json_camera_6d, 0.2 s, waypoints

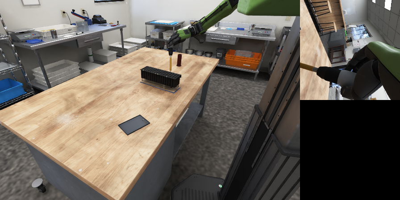R 134 -359 1077, -76 42 50, -50 11 -86, 27, tips 16 25 124, 24 69 125, 6 67 126, -10 43 56. Base. Camera 606, 0 -84 -54
{"arm": {"position": [0.134, -0.359, 1.077], "rotation": [0.417, 0.901, -0.123, -0.500, 0.115, -0.858], "gripper": 0.027, "thumb": [0.016, 0.025, 0.124], "index": [0.024, 0.069, 0.125], "middle": [0.006, 0.067, 0.126], "ring": [-0.010, 0.043, 0.056]}, "base": [0.000, 0.000, 0.000]}

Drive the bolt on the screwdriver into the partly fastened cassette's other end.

{"arm": {"position": [0.134, -0.341, 1.077], "rotation": [0.431, 0.899, 0.074, -0.447, 0.285, -0.848], "gripper": 0.013, "thumb": [0.018, 0.045, 0.118], "index": [0.022, 0.058, 0.123], "middle": [0.006, 0.058, 0.122], "ring": [-0.010, 0.043, 0.056]}, "base": [0.000, 0.000, -0.001]}
